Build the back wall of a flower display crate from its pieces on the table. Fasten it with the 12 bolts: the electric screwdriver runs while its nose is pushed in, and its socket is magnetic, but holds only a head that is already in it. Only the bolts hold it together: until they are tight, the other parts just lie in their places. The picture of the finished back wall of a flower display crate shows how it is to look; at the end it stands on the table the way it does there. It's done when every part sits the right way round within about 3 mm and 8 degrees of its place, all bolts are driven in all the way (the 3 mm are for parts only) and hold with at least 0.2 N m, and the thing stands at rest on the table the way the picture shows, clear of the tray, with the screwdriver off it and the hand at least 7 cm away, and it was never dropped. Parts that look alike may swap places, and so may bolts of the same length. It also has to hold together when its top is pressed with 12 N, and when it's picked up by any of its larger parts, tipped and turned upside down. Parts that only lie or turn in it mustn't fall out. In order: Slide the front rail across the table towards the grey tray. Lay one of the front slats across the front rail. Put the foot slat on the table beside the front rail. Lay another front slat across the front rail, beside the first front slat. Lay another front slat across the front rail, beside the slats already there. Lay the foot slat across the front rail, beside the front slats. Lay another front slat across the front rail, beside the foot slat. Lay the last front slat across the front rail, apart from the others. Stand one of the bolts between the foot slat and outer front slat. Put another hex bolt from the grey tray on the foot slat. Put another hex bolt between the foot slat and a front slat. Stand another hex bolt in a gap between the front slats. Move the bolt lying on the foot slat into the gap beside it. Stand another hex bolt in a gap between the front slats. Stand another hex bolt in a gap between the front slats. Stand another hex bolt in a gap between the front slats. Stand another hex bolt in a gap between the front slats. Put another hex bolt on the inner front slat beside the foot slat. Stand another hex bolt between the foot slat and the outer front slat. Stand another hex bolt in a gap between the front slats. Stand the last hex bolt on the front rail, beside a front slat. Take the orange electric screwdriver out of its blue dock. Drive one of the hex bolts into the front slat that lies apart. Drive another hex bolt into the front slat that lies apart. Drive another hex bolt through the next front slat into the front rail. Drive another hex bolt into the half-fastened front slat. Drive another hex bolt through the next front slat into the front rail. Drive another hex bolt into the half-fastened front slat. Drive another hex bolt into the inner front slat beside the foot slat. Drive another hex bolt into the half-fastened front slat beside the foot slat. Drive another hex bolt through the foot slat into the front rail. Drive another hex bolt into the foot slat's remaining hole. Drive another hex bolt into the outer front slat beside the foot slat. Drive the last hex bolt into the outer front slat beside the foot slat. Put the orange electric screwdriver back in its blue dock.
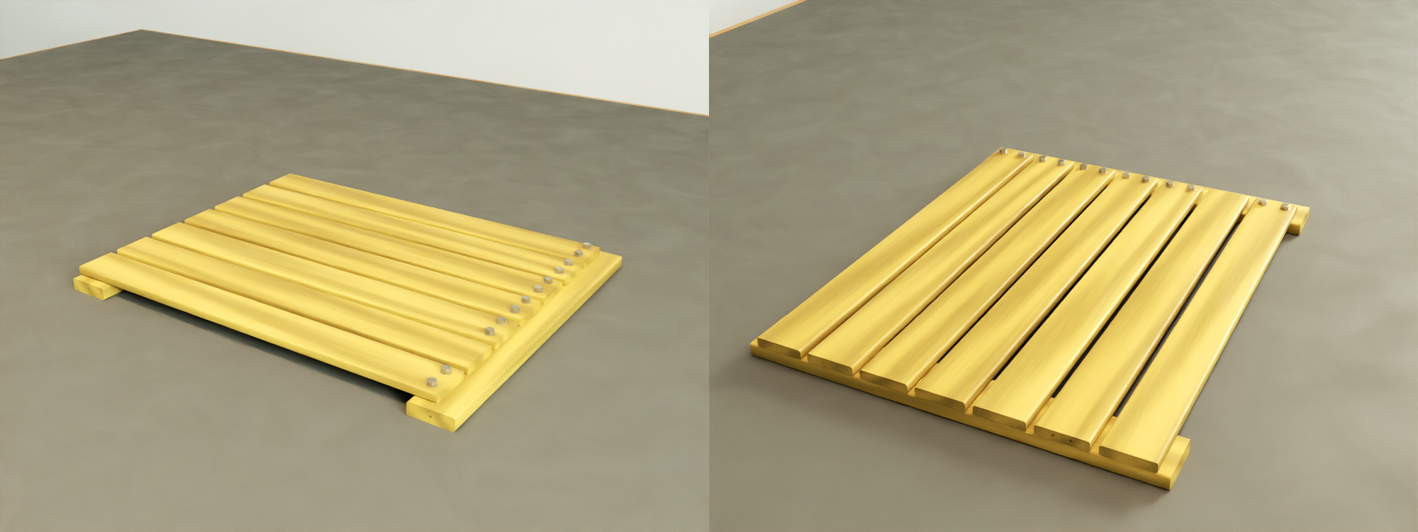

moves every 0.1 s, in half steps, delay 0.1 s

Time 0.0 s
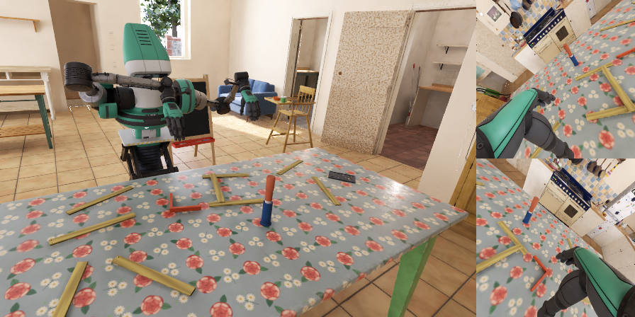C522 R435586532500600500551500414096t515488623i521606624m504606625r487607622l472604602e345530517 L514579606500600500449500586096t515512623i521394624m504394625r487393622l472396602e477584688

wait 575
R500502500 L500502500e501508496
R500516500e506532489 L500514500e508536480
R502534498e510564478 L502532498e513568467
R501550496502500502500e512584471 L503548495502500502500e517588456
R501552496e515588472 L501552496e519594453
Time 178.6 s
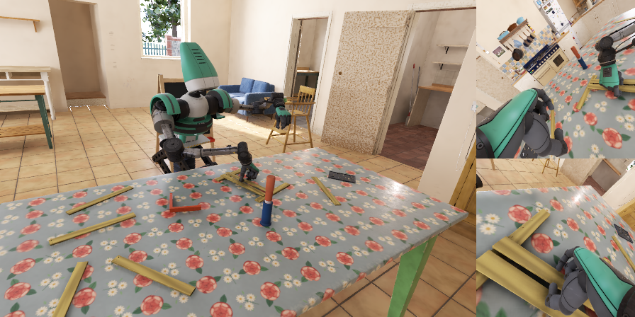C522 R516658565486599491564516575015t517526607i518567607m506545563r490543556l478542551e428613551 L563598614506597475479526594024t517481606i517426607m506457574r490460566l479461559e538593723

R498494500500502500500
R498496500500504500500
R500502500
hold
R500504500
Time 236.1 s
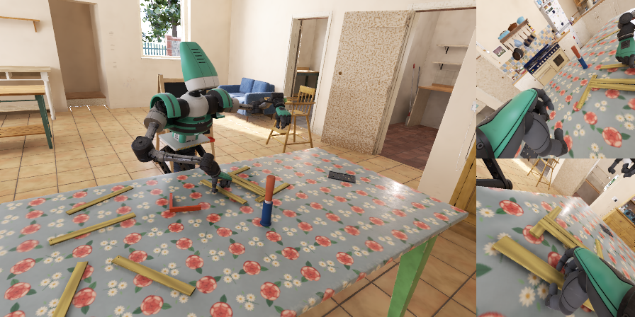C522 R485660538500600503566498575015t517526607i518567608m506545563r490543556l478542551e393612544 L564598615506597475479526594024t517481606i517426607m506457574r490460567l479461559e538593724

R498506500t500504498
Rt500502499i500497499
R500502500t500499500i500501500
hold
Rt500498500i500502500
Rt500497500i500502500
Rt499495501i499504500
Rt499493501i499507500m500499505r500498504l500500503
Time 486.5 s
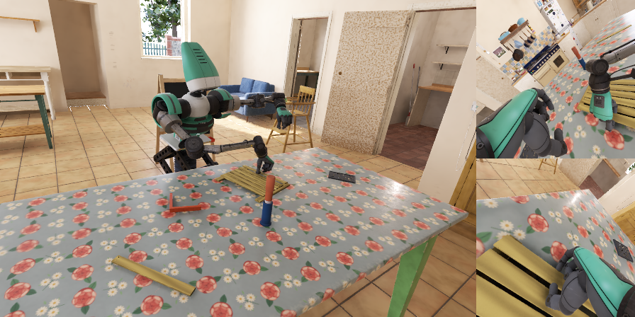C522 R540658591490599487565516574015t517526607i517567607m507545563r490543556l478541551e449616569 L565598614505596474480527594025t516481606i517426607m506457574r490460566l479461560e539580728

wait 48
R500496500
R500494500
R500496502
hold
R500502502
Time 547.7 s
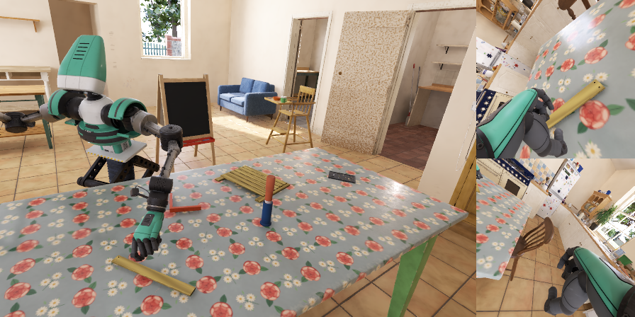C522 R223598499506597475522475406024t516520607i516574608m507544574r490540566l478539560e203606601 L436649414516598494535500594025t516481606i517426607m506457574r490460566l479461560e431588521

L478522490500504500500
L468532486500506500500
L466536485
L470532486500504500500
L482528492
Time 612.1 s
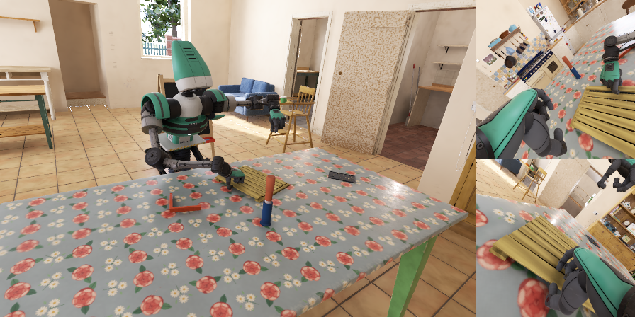C522 R503658550515598517566478571015t517526607i517567608m507545563r490543556l478542551e406627553 L552598595504596474487526596024t516480607i516425608m506457574r490460566l479461559e534580711

hold
hold
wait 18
Rt499504498
hold
hold
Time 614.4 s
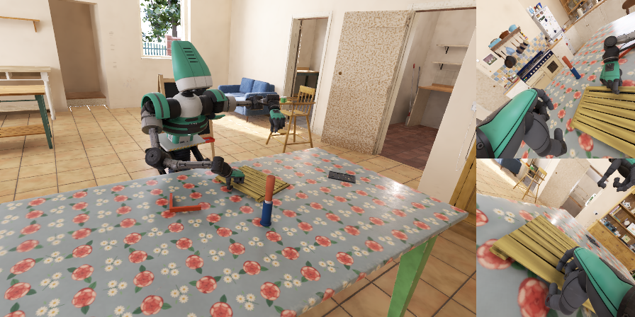C522 R503658550515598517566478571015t517526606i517567608m507545563r490543556l478542551e406627553 L552598595504596474487526596024t516480607i516425608m506457574r490460566l479461559e534580711

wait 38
Rt499503499i501495498
Rt500501499i500498499
Rt500499500i500501500
Rt500498500i500501500
Rt500499500
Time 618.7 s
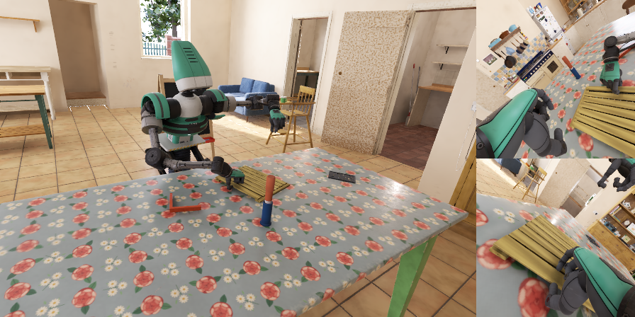C522 R503658550515598517566478571015t517526606i517568608m507545563r490543556l478542551e406627553 L552598595504596474487526596024t516480607i516425608m506457574r490460566l479461559e534580711

Rt500499500i500501500
R500498500t499496500i499504500
R498492500t499495500i499506500m500499505r500499502l500499501
R498488500m500498507r500498506l501498505
R500492500t500498500m500498508r500498504l500498504
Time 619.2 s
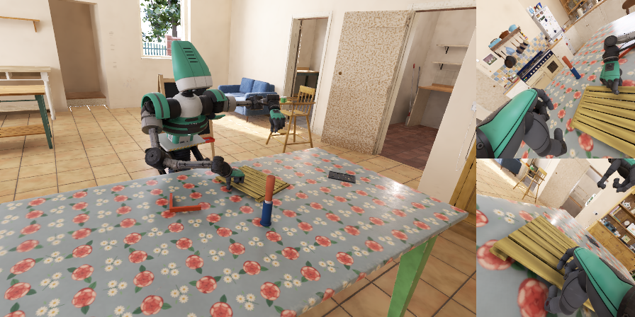C522 R503658550515598517566478571022t516521606i517572608m507545564r490543556l478542551e406627553 L552598595504596474487526596024t516480607i516425608m506457574r490460566l479461559e534580711

R502496502m500500506r500497504l501498506
Rm500501504r500499505
R502500502m500501503l501500504
Rr500501503l500500502
R500500502r500500502
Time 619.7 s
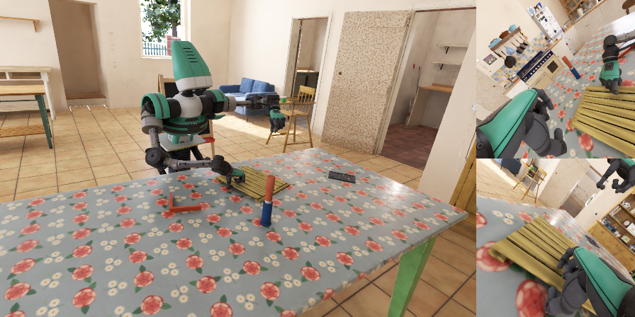C522 R504657550515598517566478571025t516520606i516574608m507544574r490540565l479539559e406627552 L552598595504596474487526596024t516480607i516425608m506457574r490460566l479461559e534580711

R501500504r500500501
R503500504
hold
R502500502
hold
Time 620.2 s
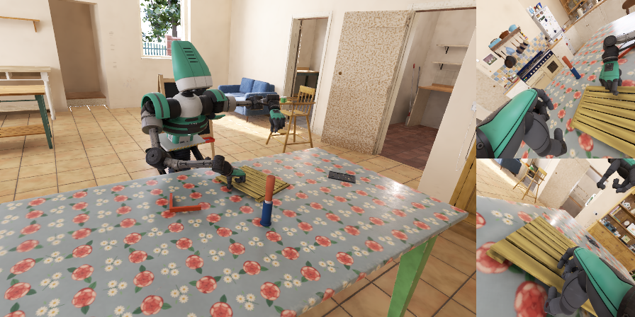C522 R504657551515598517566478571025t516520606i516574608m507544574r490540566l479539559e407627553 L552598595504596474487526596024t516480607i516425608m506457574r490460566l479461559e534580711

hold
R500500502
hold
R503500504
hold
R502500502
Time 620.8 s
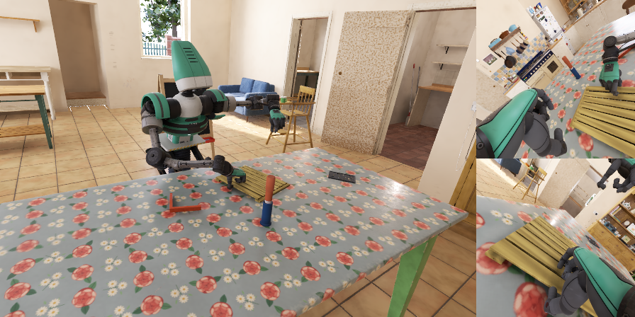C522 R504657551515598517566478571025t516519606i516574608m507544574r490540566l479539559e407627553 L552598595504596474487526596024t516480607i516425608m506457574r490460566l479461559e534580711

R502500502
hold
R500500502
R495500497
R492500493
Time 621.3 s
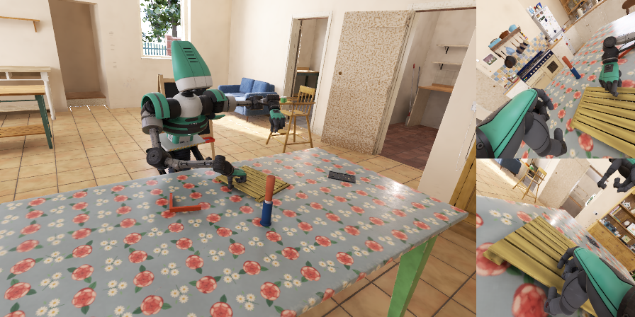C522 R505657552515598517566478571025t516519606i516574608m507544574r490540566l479539559e407627553 L552598595504596474487526596024t516480607i516425608m506457574r490460566l479461559e534580711

R494496493e494494491
R497490496
R498476498
R498464500
R498454500
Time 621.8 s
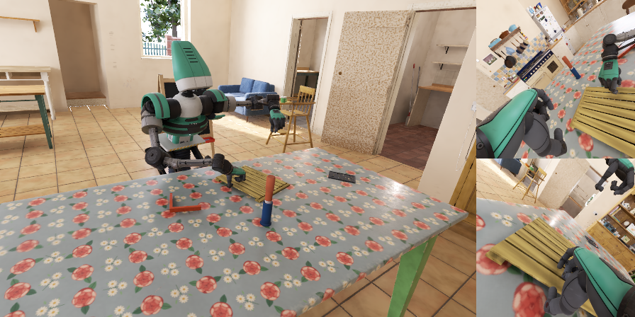C522 R504654551515598516566478571025t516519606i516574608m507544574r490540566l479539559e406626551 L552598595504596474487526596024t516480607i516425608m506457574r490460566l479461559e534580711

R498450502
R498456502
R498470502
R498484500
R500494500
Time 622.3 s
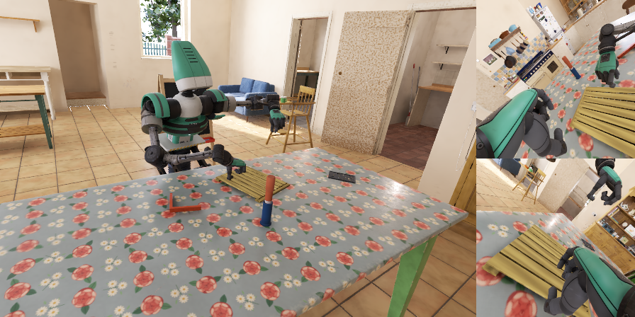C522 R504644551515598516566478571025t516519606i516574608m507544574r490540566l479539559e407623550 L552598595504596474487526596024t516480607i516425608m506457574r490460566l479461559e534580711

hold
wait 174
R498498498t500502500i500497500
R495494495500504500500t501508500i501491500
R490486490500508500500t501511500i501488500
R480476482500514500500i502488500
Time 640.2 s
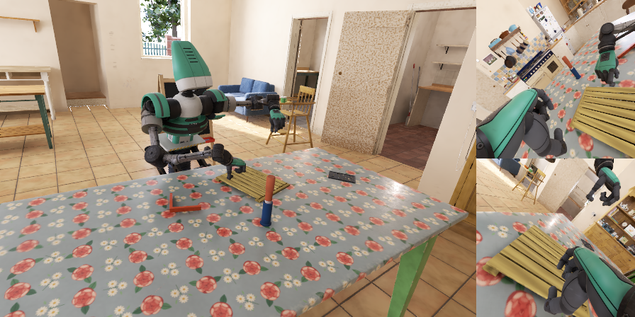C522 R503643551515598516567478571023t516520606i517572608m507544574r490540566l479539559e406623549 L552598595504596474487526596024t516480607i516425608m506457574r490460566l479461559e534580711

R470466474500522500500t501507500i501495500
R460458465500528500500i500497500
R455452460500532498500t500501500
R452446457502534498500t499496499i500496498m500500499r500500499l500500499
R448446458502536500500t500500498i501494497m500500497r500500497l501500497
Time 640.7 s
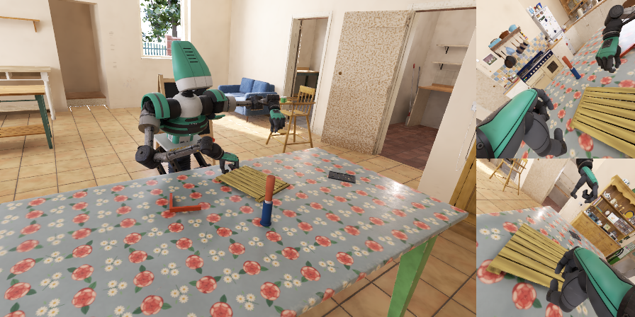C522 R495634543519597512581478555004t518533606i518560608m507544574r490540566l479539559e395623546 L552598595504596474487526596024t516480607i516425608m506457574r490460566l479461559e534580711

R450444457500536500500t500502498i501494497
R452446457500536500500m500500497r500500497l501501497
R451444459502536500500t500503499m500500497r500500497l501500497
R449446460502536500500t500500502i499505503m499500502r500500502l500500502
R450446457500536498500t500501502m499500502r500501504l500499503
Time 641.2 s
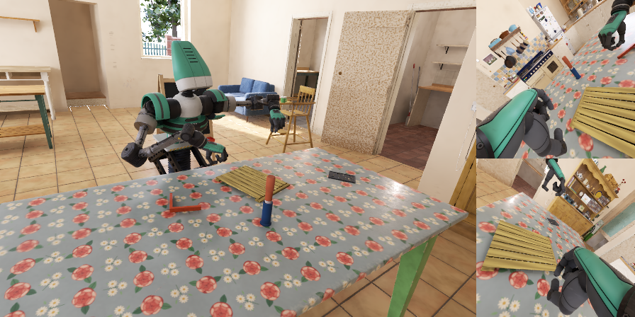C522 R483620532523597507593477528000t518534604i519554605m507544570r490540562l479539556e380619543 L552598595504596474487526596024t516480607i516425608m506457574r490460566l479461559e534580711

R450446457500536498500m500500502
R448446458500534500500m500500502r500500502l500500502
R451448459500534500500
R458454464500530500500m500500502
R465462471500524500500
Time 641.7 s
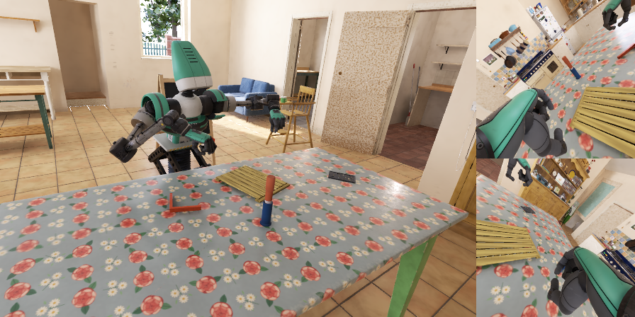C522 R470606520525597499597475496002t518535606i518559608m506544573r490540566l479539559e369613542 L552598595504596474487526596024t516480607i516425608m506457574r490460566l479461559e534580711

R477472478500516500500
R487482486500510500500
R494492493500506500500
R498496498
hold
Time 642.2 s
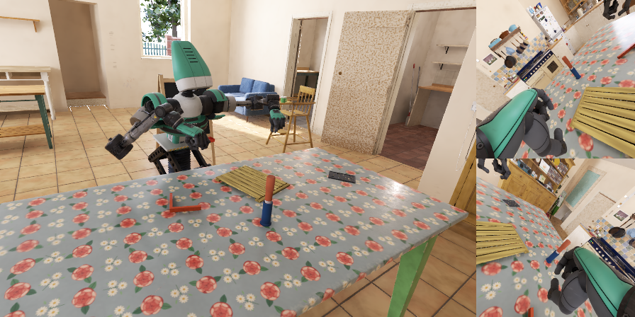C522 R463598514525597495594475479002t518535606i518559608m506544574r490540566l479539559e365609541 L552598595504596474487526596024t516480607i516425608m506457574r490460566l479461559e534580711

hold
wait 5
B499504497
B498509492
B497514487
B495520484
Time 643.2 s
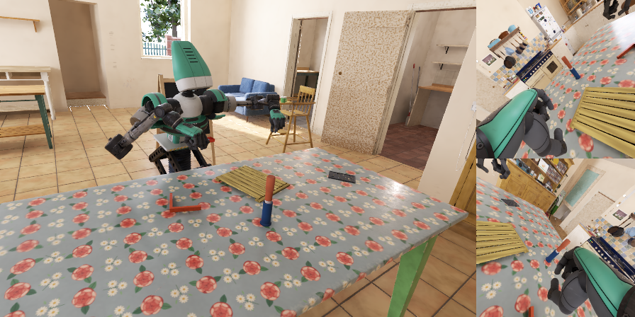C522 R462598514525597495594475477002t518535606i518559608m506544574r490540566l479539559e365609543 L552598594504597474489526596024t516480607i516425608m506457574r490460566l479461559e536580711

B494526479
B493530474
B493535470
B492539466
B491544462
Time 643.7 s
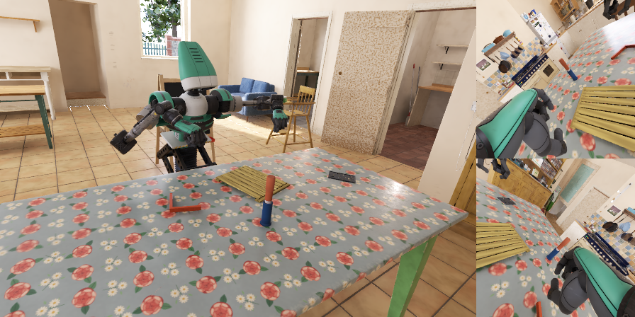C522 R459598523524597492592475470002t518535606i518559608m506544574r490540566l479539559e364609560 L555598595502596474497526596024t516480607i516425608m506457574r490460566l479461559e549580712

B490547459
B490551457
B489554455
B489556452
B489557451
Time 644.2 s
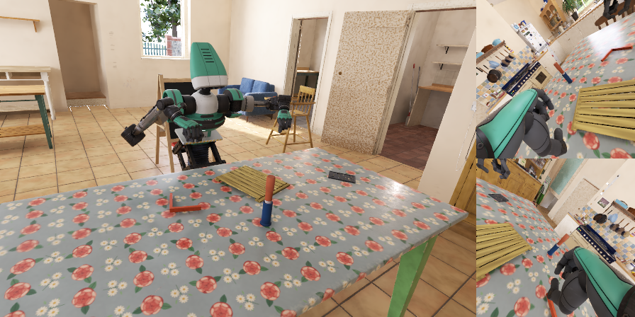C522 R454598538523597489586475456002t518535606i518559608m506544574r490540566l479539559e367609589 L560598595498596474512526596024t516480607i516425608m506457574r490460566l479461559e572580712

R500500500 B488559450
B488560449
B488560449
B488559449
B488558450
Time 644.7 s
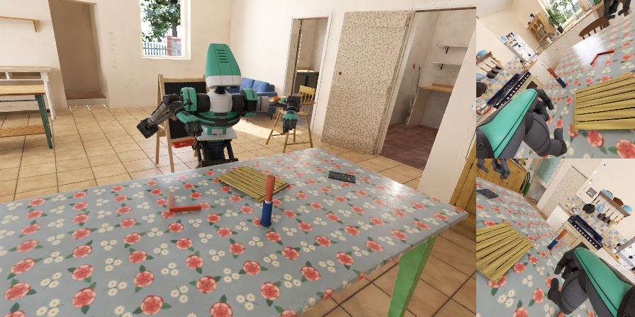C522 R452598558520597485576475441002t518535606i518559608m506544574r490540566l479539559e375609624 L567598594493596475529526592024t516480607i516425608m506457574r490460566l479461559e600580706

B489557452
B489555453
B490552455
B490549458
B490546461
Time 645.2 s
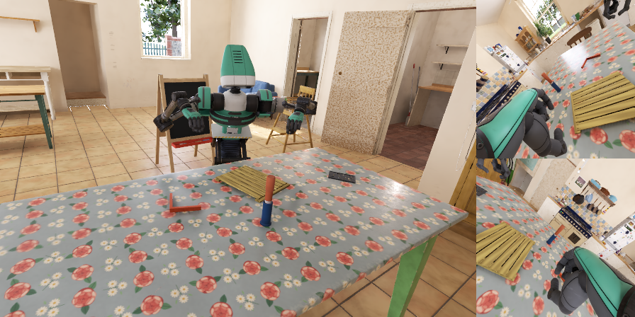C522 R453598577517597481564475428002t518535606i518559608m506544574r490540566l479539559e389609656 L573598592488596476545526585024t516480607i516425608m506457574r490460566l479461559e625580696

B491542464
B492538468
B493533472
B494528476
B495523480
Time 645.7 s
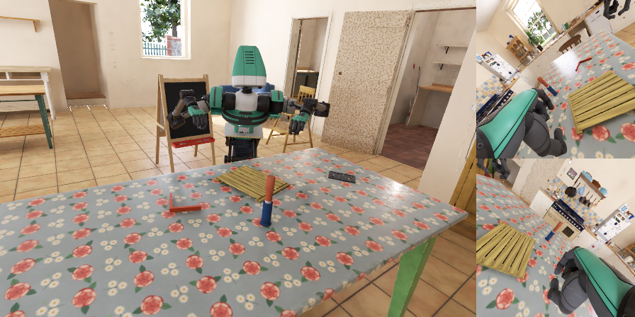C522 R456598589514597479555475421002t518535606i518559608m506544574r490540566l479539559e403609676 L576598589485596478555526579024t516480607i516425608m506457574r490460566l479461559e642580686

B496518484
B497512489
B498507495
hold
hold
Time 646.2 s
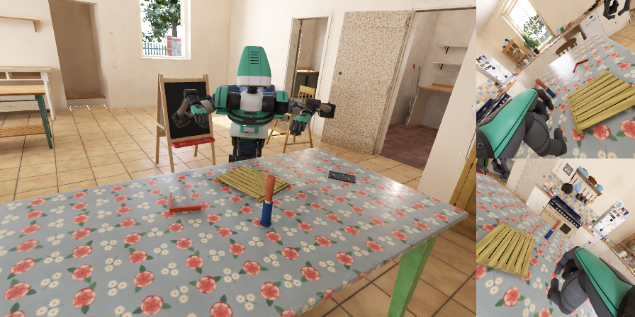C522 R458598595513597479550475417002t518535606i518559608m506544574r490540566l479539559e409609684 L578598588484596479560526576024t516480607i516425608m506457574r490460566l479461559e648580681

hold
hold
hold
hold
hold
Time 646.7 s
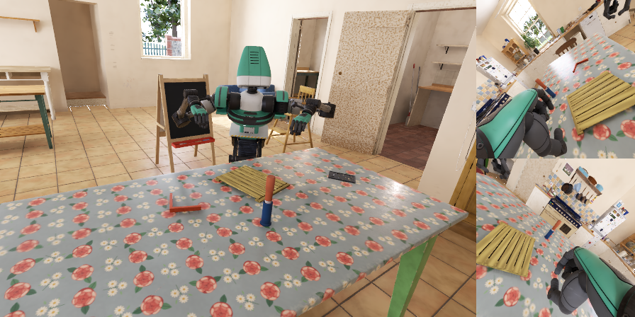C522 R458598595513597479550475417002t518535606i518559608m506544574r490540566l479539559e409609684 L578598588484596479560526576024t516480607i516425608m506457574r490460566l479461559e649580681

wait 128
L500500500
L502504500502498498500
L504508497504494497500
L503510495504492497500e496512491
L505512495505490497500
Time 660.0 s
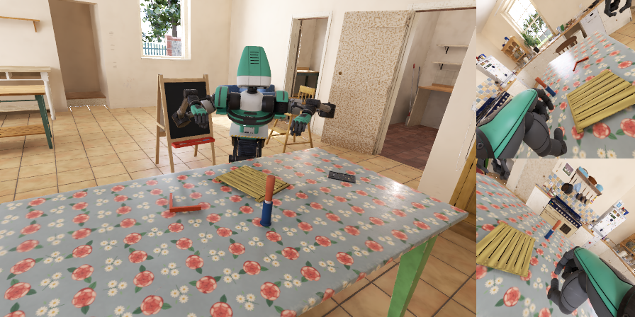C522 R458598595513597479551475417002t518535606i518559608m506544574r490540566l479539559e409609684 L578599588485597480558525577024t516480607i516425608m506457574r490460566l479461559e648580681

L509514494507488496500e494522489
L514514491505484497500e493526487
L519520492507478496500e494530489
L524524489507474496500e494534489
L530522488508472498500e492536493
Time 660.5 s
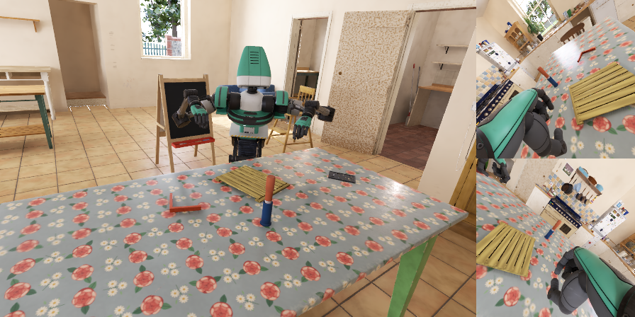C522 R458599595513597479551475417002t518535606i518559608m506544574r490540566l479539559e409610684 L582604586491598484548518586024t516480607i516425608m506457574r490460566l479461559e647587678

L541528489508466500500e491542496
L551526491508460500500e490546502
L562532493509456502500e491548506
L573536497509450502500e492550512
L584540503509446504500e492552518
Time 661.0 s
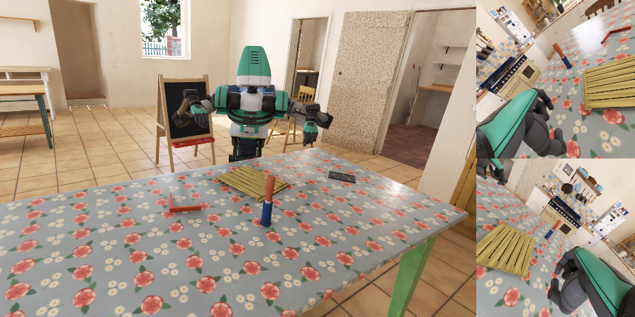C522 R458598595513597478550475417002t518535606i518559608m506544574r490540566l479539559e409609684 L594611583494599489517512598024t516480607i516425608m506457574r490460566l479461559e645598678

L594540511509442504500e493550526
L605544521509440504500e492548530
L611546530509438502500e493548534
L613546540508436500500e494542538
L613546550508436500500e495536542
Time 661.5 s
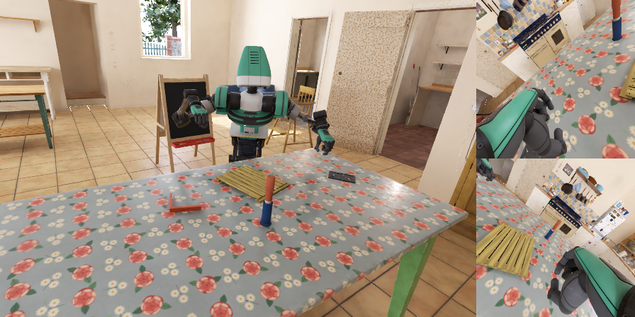C522 R458598595513597479551475417002t518535606i518559608m506544574r490540566l479539559e409609684 L620622587493600494464503593024t516480607i516425608m506457574r490460566l479461559e643611686

L610540559508438498500e495528544
L603536564509442496500
L594530566507448494500
L583526564507452494500
L572520559507458494500
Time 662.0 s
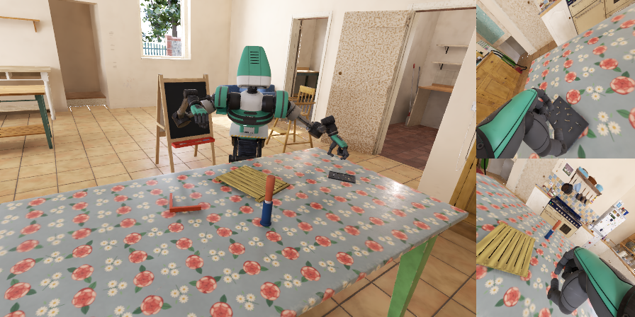C522 R458598595513597479551475417002t518535606i518559608m506544574r490540566l479539559e409609684 L646632601495600497423498564024t516480607i516425608m506457574r490460566l479461559e642619698

L556514552505466495500
L541508540503476495500
L526504527503484495500
L513502512
hold
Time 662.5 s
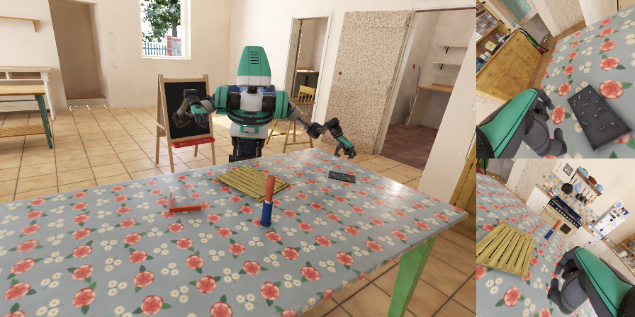C522 R458598595513597479551475417002t518535606i518559608m506544574r490540566l479539559e409609684 L662637615499600499407500536024t516480607i516425608m506457574r490460566l479461559e641621704

hold
hold
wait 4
L500500502t501498500i500503500
L500506502t502493500i501508500
L498514500t501489500i501512500
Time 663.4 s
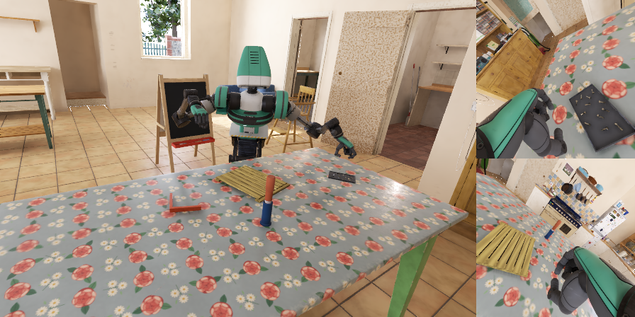C522 R458598595513597479551475417002t518535606i518559608m506544574r490540566l479539559e409609684 L663637616500600500406500534024t516480607i516426608m506457574r490460566l479461559e641621704

L498522500i502512500
L500528500t500493500i500505500
L500532500t500496500i500504500
L500532500t500498500i500501500
L500524502t500505499i501505499r500500499
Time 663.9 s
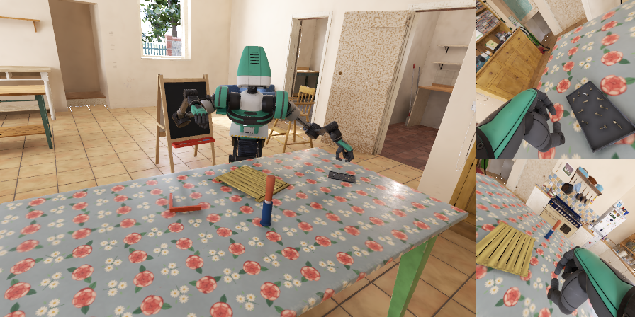C522 R458598595513597479551475417002t518535606i518559608m506544574r490540566l479539559e409609684 L663643616500600500406500534005t517468607i518439608m506457574r490460566l479461559e640623706

L500516502t500501498i501506498m500500497r500500497l500500498
L500508500t501498497i501507497l500500497
Lt501496498m500500497r500500497l501500497
Lt501496499m500500497r500500497l501499497
Lt500499502i499495502m500500502r500500502l500500502
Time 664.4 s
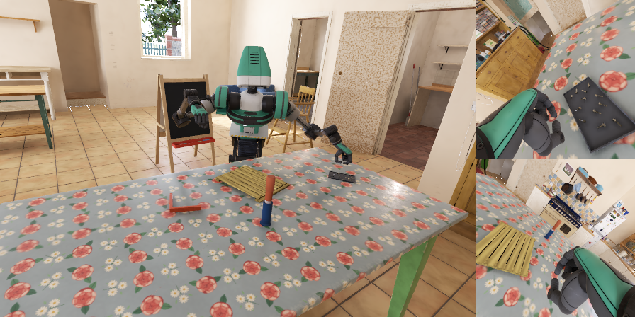C522 R458598595513597479551475417002t518535606i518559608m506544574r490540566l479539559e409609684 L663647616500600500406500534000t518466604i519446605m506457571r490460563l479461556e639625707

Li499494503m500500502r500500502l500500502
hold
Lm500500502r500500502l500500502
Lm500500502
Lm500500502
hold
